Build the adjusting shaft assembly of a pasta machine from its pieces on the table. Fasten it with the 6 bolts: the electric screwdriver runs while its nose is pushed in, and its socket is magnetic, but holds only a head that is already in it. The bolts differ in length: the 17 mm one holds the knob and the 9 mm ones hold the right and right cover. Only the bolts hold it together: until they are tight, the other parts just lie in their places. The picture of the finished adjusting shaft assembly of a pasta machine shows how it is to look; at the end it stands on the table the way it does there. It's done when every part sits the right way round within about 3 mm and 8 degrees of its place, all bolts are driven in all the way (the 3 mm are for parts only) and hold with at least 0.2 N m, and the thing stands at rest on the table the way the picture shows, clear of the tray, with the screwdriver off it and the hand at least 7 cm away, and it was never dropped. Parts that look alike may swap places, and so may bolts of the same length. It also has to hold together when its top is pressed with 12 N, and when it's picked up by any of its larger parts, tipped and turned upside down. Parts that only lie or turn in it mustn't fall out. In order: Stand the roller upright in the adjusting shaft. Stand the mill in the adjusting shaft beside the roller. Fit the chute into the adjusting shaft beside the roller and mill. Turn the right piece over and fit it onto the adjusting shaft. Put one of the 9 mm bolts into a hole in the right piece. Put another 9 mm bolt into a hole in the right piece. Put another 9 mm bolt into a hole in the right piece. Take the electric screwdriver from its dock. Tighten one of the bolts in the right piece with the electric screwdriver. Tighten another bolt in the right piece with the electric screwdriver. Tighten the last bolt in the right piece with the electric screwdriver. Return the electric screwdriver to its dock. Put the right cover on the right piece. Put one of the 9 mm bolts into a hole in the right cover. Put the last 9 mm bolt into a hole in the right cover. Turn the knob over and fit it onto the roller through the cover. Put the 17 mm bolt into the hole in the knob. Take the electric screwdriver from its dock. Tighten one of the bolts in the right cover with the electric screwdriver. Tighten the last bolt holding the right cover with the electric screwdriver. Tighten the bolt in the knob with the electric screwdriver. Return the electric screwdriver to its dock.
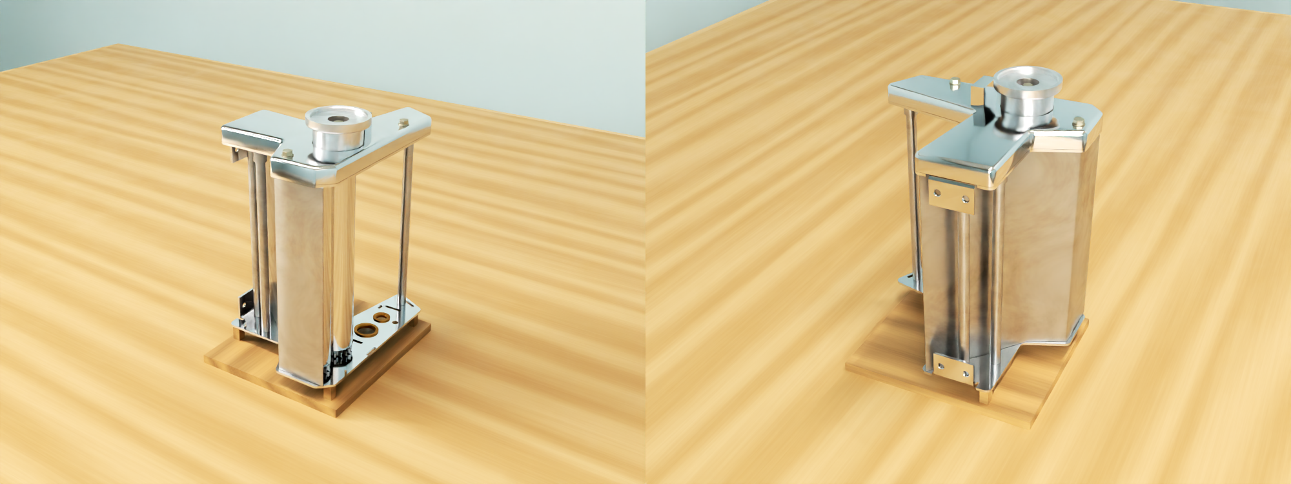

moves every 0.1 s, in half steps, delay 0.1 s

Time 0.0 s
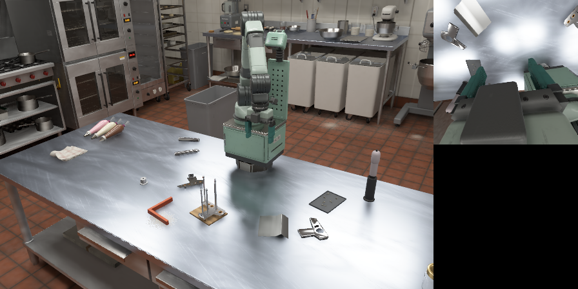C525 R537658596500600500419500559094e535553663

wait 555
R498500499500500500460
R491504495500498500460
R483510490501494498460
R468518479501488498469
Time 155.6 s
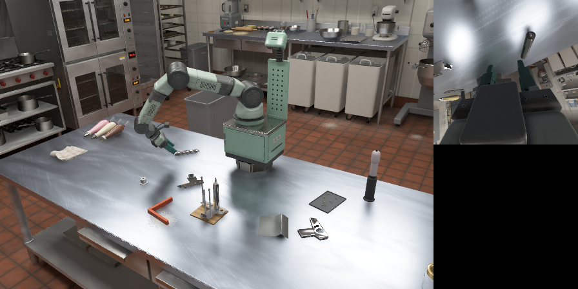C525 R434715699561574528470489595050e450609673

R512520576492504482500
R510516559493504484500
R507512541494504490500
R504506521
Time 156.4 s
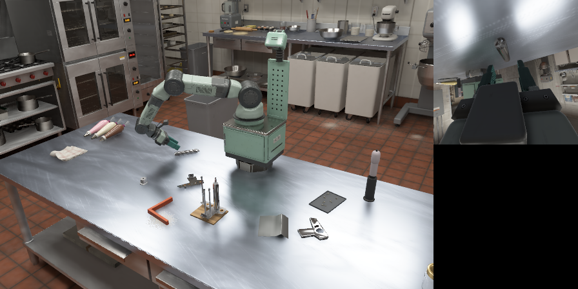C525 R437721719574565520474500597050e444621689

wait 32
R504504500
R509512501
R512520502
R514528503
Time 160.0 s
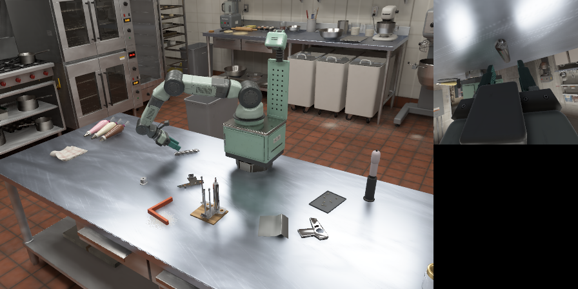C525 R438722719574565520474500597050e444621689

R514532503
R512532502
R508528502
R503522499
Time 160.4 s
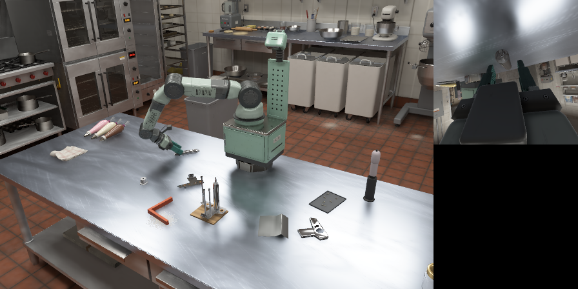C525 R441729719574565520474500597050e444625689

R500516500
R500510500
hold
hold
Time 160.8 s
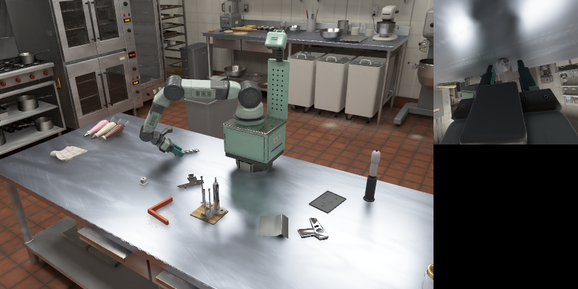C525 R441732719574565520474500597050e443628690

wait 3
R500500500501500498460
R500500500501500498460
R500500500500500500460
R500500500500500500461
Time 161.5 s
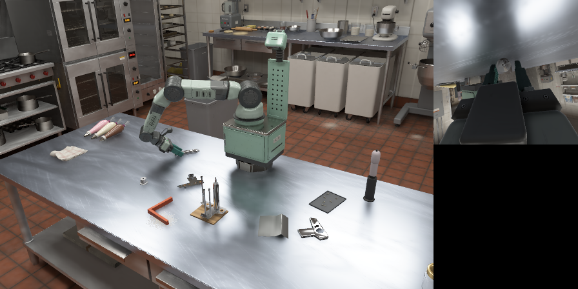C525 R441732719574564520474500596032e443629689

hold
hold
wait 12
R500492500
R499480497499502502500
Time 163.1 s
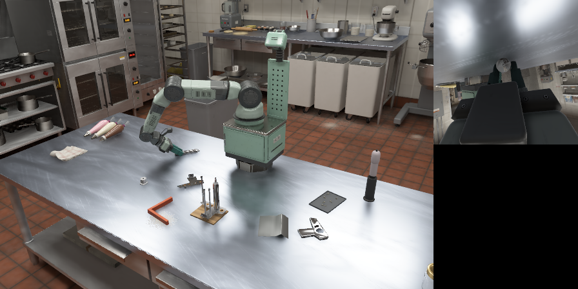C525 R441732719574564520474500596024e443629689

R495462493501504505500
R490444485504504509500
R485432470504508516500
R479430456503510523500
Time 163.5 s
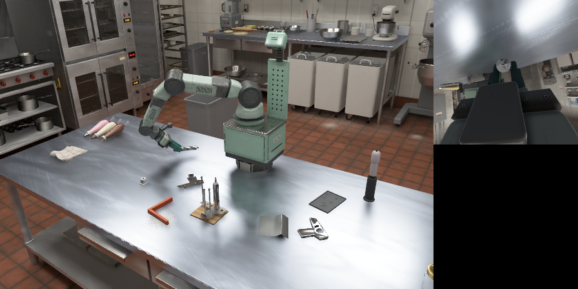C525 R440723717570569519477497597024e445620688

R475434442506512526500
R473438427507514527500
R478446418506512526500
R482452411504512525500
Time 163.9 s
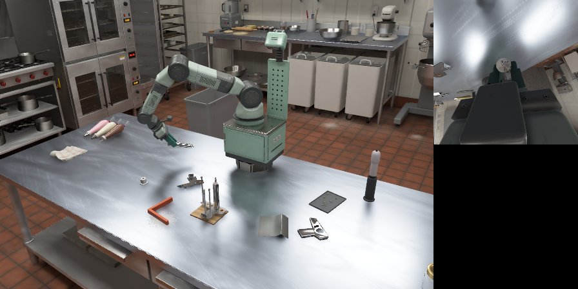C525 R435710703555582516488489599024e452601681

R491458407505512524500
R497462404504510521500
R504466401503508518500
R509470404504508516500
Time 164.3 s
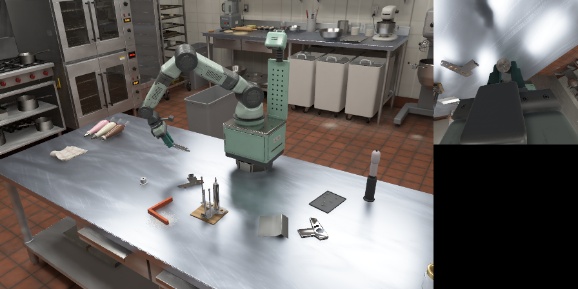C525 R433701682541590515498485599024e462588670

R513472401504508516500
R518474400503508515500
R523476407503506515500
R530476407503506515500
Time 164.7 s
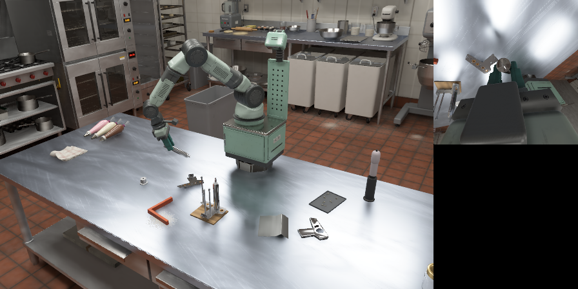C525 R437696661529594515506483598024e472580659

R536478410504508514500
R542480406504508514500
R547480409503506515500
R548480417501506514500
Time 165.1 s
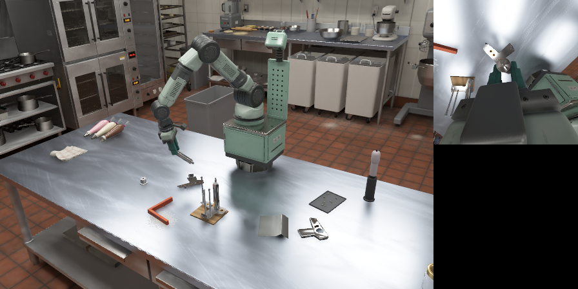C525 R445692641518597516514481597024e485575649

R552482417504506514500
R555482421504506514500
R564484421503508515500
R569486424503508518500
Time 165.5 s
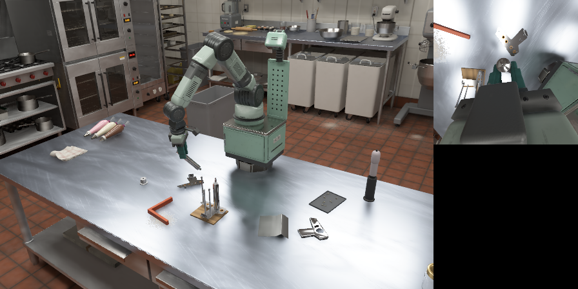C525 R457688623508598517521481596024e499571642

R569486431503508518500
R574488434503508518500
R575490441505508519500
R578492443504510521500
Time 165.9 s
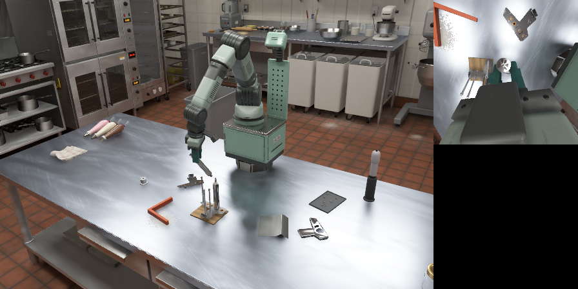C525 R473686608494598520529483594024e516570635

R579494442505510524500
R578496441506512526500
R572500438506514529500
R567506435505514531500
